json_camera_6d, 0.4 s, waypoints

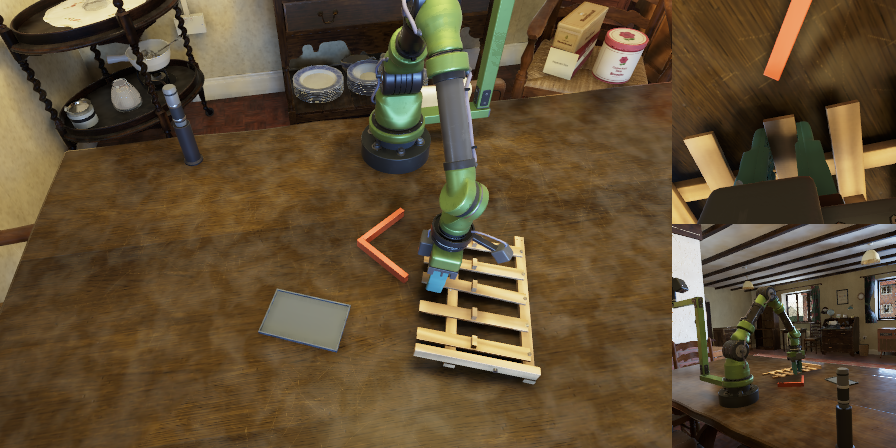R 187 104 865, -3 66 75, 25 -73 64, 22. Camera 1508, -4 -67 -74
{"arm": {"position": [0.187, 0.104, 0.865], "rotation": [-0.968, -0.207, 0.140, 0.248, -0.726, 0.641], "gripper": 0.022}}

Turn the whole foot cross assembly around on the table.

{"arm": {"position": [0.175, 0.097, 0.871], "rotation": [-0.905, -0.338, 0.259, 0.426, -0.686, 0.591], "gripper": 0.000}}
